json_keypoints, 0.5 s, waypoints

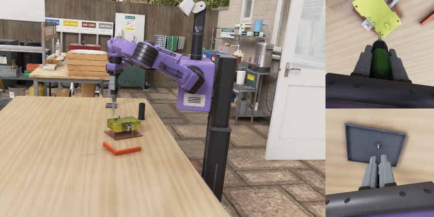R 577 -436 800, -3 -1 -100, 49 -87 -1, 8. L 457 131 1012, 1 0 -100, 26 96 0, 32. Base. Camera 132 1656 1320, 4 -97 -25, -100 -6 7
{"right": {"points": [580.6, -434.2, 920.3, 569.8, -423.4, 800.5, 583.6, -447.8, 800.3]}, "left": {"points": [456.2, 131.0, 1131.9, 463.9, 156.4, 1012.0, 450.1, 106.1, 1011.8]}, "base": [0.0, 0.0, 0.000]}

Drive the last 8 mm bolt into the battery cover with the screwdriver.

{"right": {"points": [581.8, -434.6, 914.8, 569.7, -424.6, 794.9, 583.9, -449.9, 794.9]}, "left": {"points": [455.6, 131.6, 1133.0, 462.5, 154.1, 1013.1, 450.4, 109.6, 1013.0]}}
